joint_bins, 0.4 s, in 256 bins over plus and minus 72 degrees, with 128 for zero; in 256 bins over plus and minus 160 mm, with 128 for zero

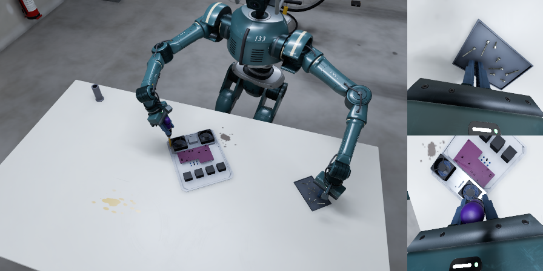R joints 77 22 -71 55 -85 89 104, 580 -105 152, -12 39 -91, 95 30 0, 32. L joints 74 74 -101 66 -83 64 -22, 411 588 15, 0 0 -100, -22 -98 0, 7. Torso joints 369. Base. Camera 1160 492 1136, -51 -36 -78, -58 82 0

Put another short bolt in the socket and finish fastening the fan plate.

128 128 128 129 128 128 129 0 128 126 128 127 128 129 129 18 128 128 128 128
